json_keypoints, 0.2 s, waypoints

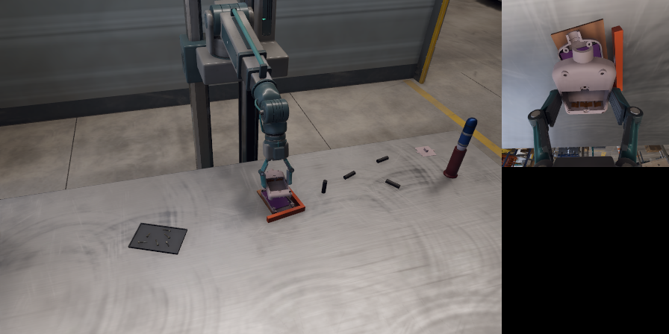R 673 7 82, 32 -3 -95, 5 100 -1, 70. Base. Camera 1572 -325 888, -76 21 -62, 26 97 1
{"arm": {"points": [633.9, 10.2, 195.9, 670.2, -37.9, 82.8, 675.1, 51.7, 81.9]}, "base": [0.0, 0.0, 0.000]}

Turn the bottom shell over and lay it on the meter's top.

{"arm": {"points": [630.2, 2.0, 186.4, 677.4, -35.8, 75.3, 670.3, 44.2, 74.0]}, "base": [0.0, 0.1, 0.000]}
